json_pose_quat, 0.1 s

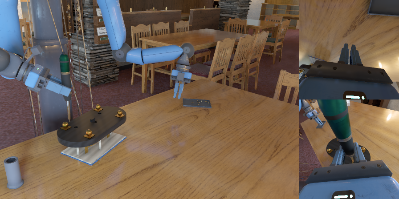R 446 -121 250, 38 80 -47, 90 -43 -1, 30. L 374 446 85, 13 -29 -95, 76 65 -10, 11. Base. Camera 1291 -403 573, -74 55 -38, 58 81 3
{"right": {"position": [0.446, -0.121, 0.250], "rotation": [0.278, -0.725, -0.455, -0.435], "gripper": 0.030}, "left": {"position": [0.374, 0.446, 0.085], "rotation": [0.119, 0.407, 0.899, -0.108], "gripper": 0.011}, "base": [0.000, 0.000, 0.000]}

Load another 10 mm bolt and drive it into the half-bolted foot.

{"right": {"rotation": [0.278, -0.725, -0.454, -0.437], "gripper": 0.000}, "left": {"position": [0.364, 0.487, 0.080], "rotation": [0.090, 0.521, 0.847, -0.061]}}
